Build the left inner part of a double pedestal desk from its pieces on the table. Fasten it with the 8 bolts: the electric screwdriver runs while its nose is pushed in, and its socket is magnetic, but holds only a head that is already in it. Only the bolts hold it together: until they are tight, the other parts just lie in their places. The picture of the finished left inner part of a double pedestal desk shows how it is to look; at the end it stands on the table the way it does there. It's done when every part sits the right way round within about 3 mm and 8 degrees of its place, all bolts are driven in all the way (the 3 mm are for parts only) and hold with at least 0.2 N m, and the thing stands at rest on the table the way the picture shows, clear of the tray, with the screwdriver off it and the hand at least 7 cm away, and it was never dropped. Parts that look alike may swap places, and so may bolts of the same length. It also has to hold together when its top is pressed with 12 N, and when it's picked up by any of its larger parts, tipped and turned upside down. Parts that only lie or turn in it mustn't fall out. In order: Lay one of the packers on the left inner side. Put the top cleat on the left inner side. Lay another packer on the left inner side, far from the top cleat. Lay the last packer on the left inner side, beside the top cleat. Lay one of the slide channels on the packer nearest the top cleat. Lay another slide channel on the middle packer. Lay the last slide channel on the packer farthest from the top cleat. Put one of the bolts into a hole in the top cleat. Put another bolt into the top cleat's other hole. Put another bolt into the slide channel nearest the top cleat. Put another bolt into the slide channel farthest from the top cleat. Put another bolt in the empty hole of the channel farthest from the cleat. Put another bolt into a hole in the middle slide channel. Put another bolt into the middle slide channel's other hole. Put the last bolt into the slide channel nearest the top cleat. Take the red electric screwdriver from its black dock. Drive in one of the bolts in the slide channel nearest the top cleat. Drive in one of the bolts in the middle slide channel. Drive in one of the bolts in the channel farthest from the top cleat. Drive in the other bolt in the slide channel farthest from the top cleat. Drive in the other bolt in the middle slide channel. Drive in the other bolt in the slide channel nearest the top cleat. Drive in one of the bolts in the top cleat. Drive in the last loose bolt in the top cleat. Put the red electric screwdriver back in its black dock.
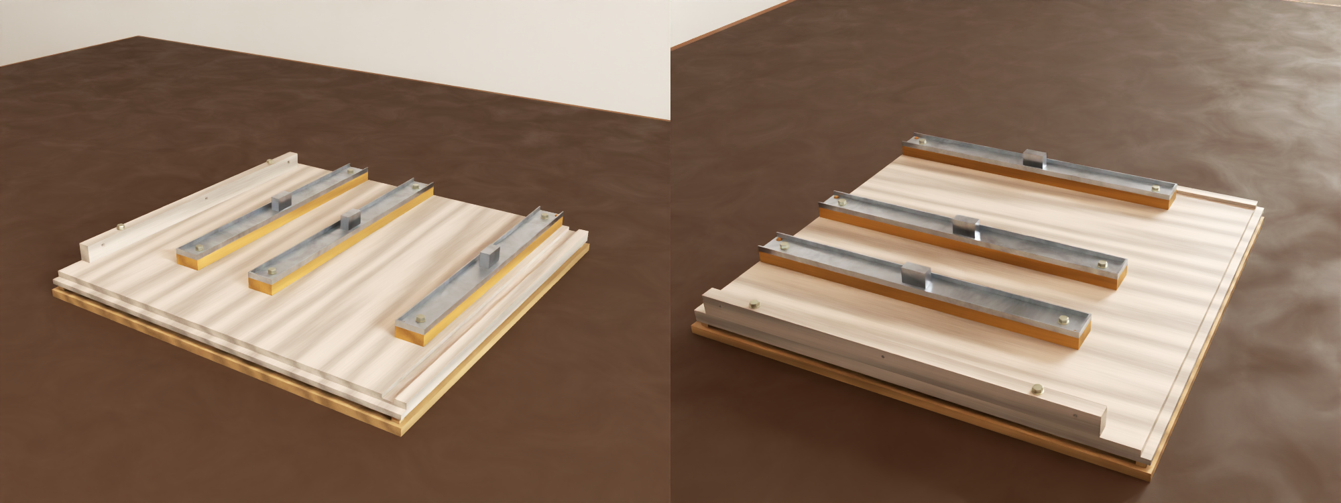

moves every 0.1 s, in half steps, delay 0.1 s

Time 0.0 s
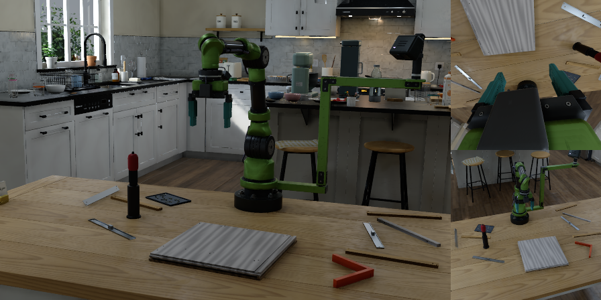C511 R487562676501600500405501532094e523513745

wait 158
R500498500
R498494501500502500500
R494496507501506502460
R490502516499514503460
R482512524498522505460
R473524532498530505500
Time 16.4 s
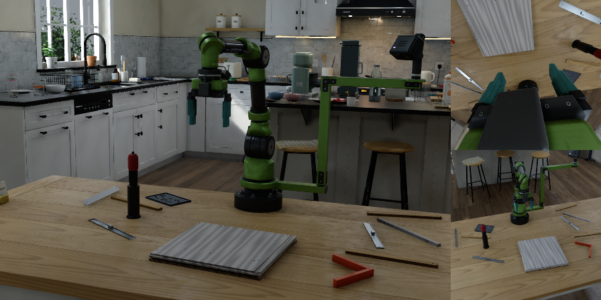C511 R486561678500600500407500537094e523513746

R466536540497538508461
R462548546498544510500
R462556551498548510500
R463562553496548511500
R463562553496548511500
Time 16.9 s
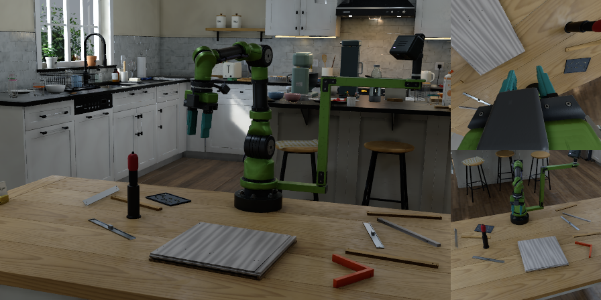C511 R476574691491600500431494572044e527512755

R463560553498550510500
R462560555498550510500
R463564557498548510500
R463566557496548511500
R464564554496548511500
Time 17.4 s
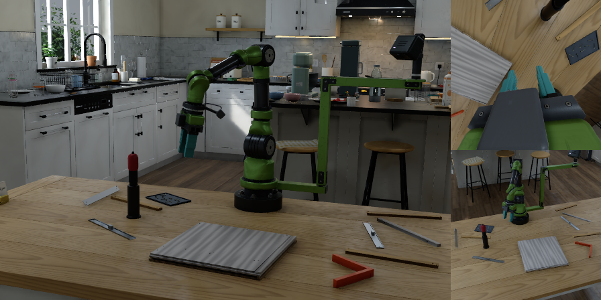C511 R467590704483598503467491594044e528512757

R465562552498550510500
R466564551498550510500
R466566551499548512500
R464568554497548512500
R462568555496548511500
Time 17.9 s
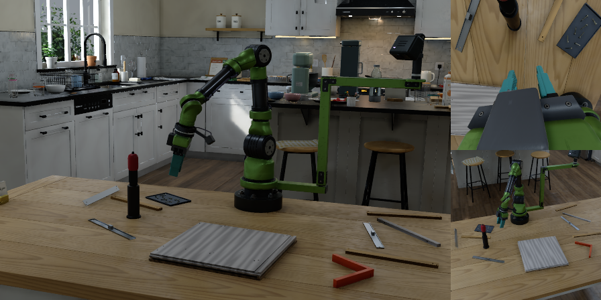C511 R456610720476596512518493598044e522512751

R462570555498548510500
R464568550498544510500
R469564543497538508500
R476554533497530508500
R482542524498522505500
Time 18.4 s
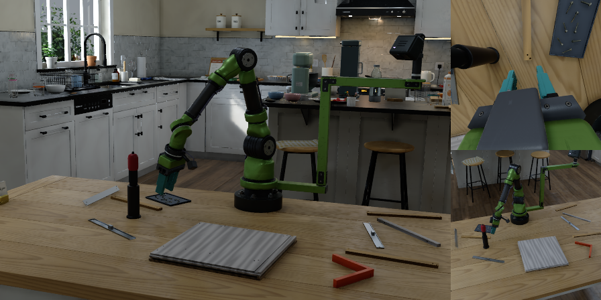C511 R447627733474595519554497584044e511515742

R489528514499514503500
R493516508
R497508504
hold
hold
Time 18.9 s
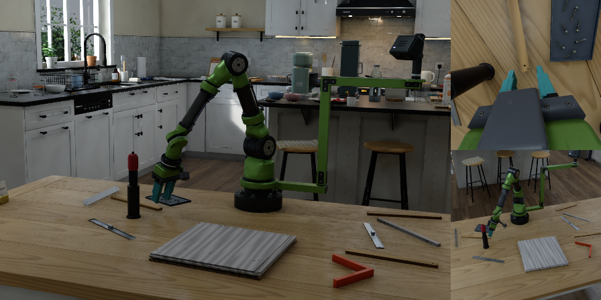C511 R444634737474594522563500578044e505518737

hold
R499500498
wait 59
R500504500500500500492
R500518500
R500532500
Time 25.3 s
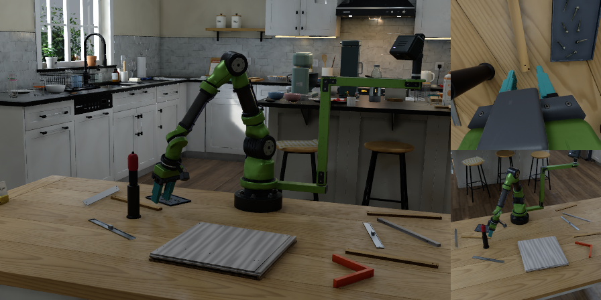C511 R444635737474594521563500578044e504519736

R499532498
R499526498
R500518500
R500512500
R500508500
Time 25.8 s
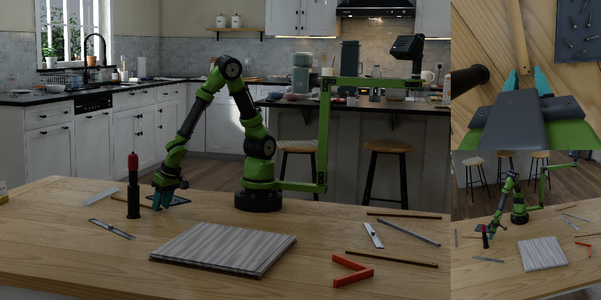C511 R444642737474594522563500578036e500522731

R500504500
hold
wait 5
R500500500500498500492
hold
hold
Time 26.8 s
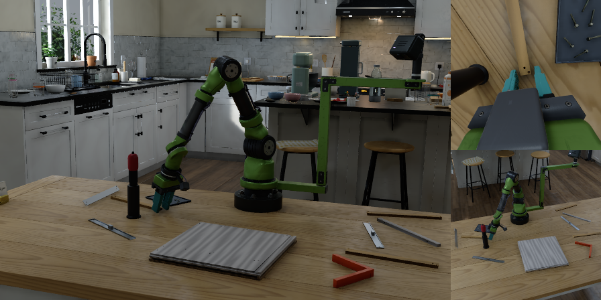C511 R444642737474594521562500578036e499522731

R500498500500500500492
hold
R500500500500500500492
hold
hold
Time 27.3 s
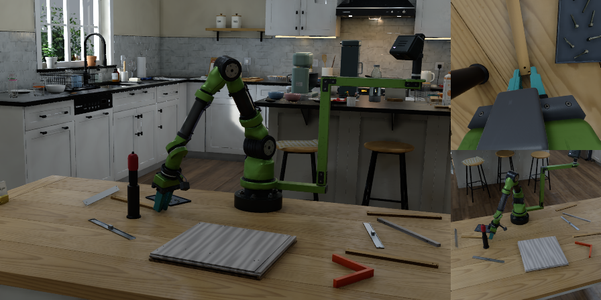C511 R444642737474594521562500578021e500522731

hold
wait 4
Re515508466
hold
hold
hold
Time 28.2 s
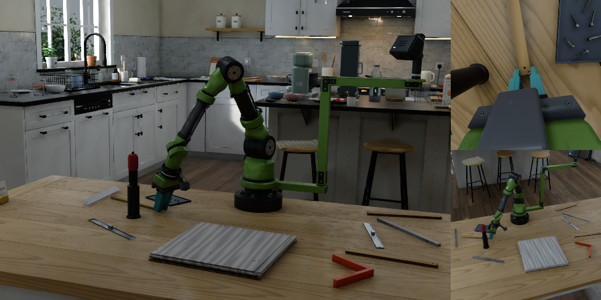C511 R444642736474594521562500578021e501523727

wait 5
R500498500
R500492500
R504480498
R508468498499500498500
R515456500497500495500
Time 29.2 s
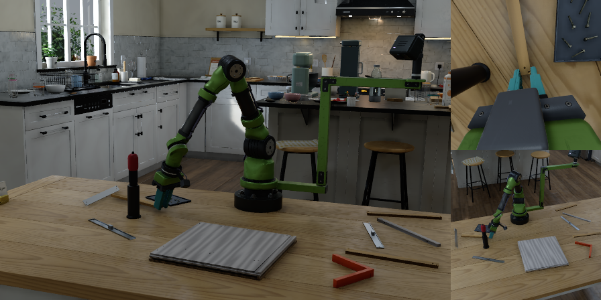C511 R445638736474594521562500578021e505521730

R528442498496500491500
R539434497494498487500
R548432495492498484500
R558430488489498481500
R566430480488498479500
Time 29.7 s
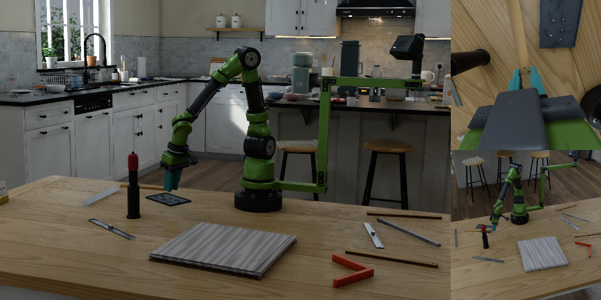C511 R457621735486598513561498579021e519513749

R567428473487498477500
R564426466486496475500
R562426458486496474500
R562430449484496470500
R562434444483496468500
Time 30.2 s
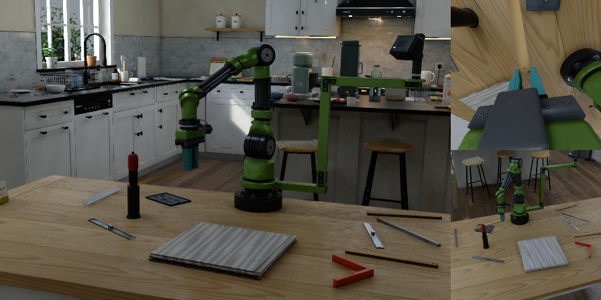C511 R474601725509600499558495581021e529512763

R561436441483496468500
R560436439481496469500
R562436438480496467500
R563438436479496465500
R560446435479496465500
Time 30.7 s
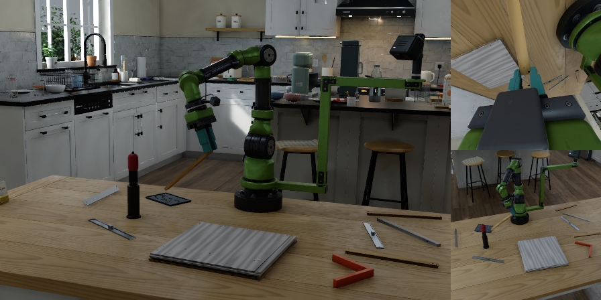C511 R491583708538591483553494585021e529512764

R558452431479496465500
R558454426479496465500
R559456424479496464500
R559462424479496464500
R561470423479496464500
